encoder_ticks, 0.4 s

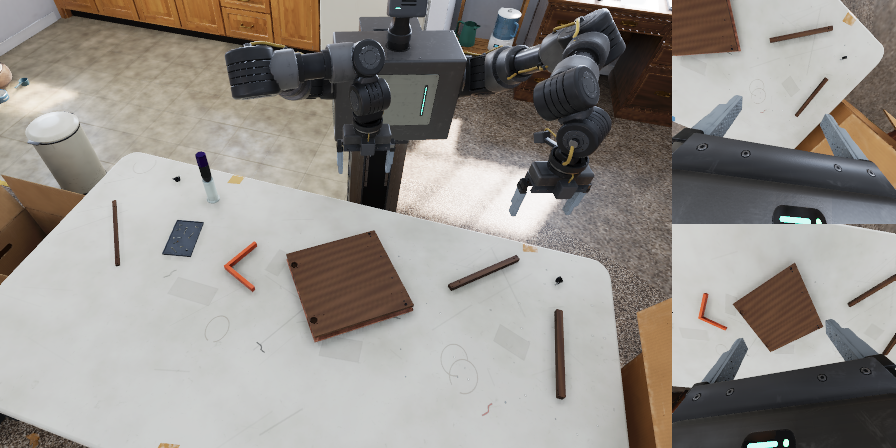R joints 123 20 -83 127 -84 35 -159, 369 -113 408, 0 0 -100, 0 100 0, 110. L joints 134 16 -128 72 -84 46 134, 581 251 468, 0 0 -100, 0 100 0, 110. Torso joints 755. Base. Camera 1199 -230 1166, -65 4 -76, 5 100 1
3443,2272,1104,3497,1092,2448,244,110,3573,2233,594,2870,1091,2576,3571,110,755,0,0,2048

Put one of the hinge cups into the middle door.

3444,2272,1105,3496,1092,2449,244,110,3583,2286,561,2970,1175,2549,3646,76,754,0,0,2048
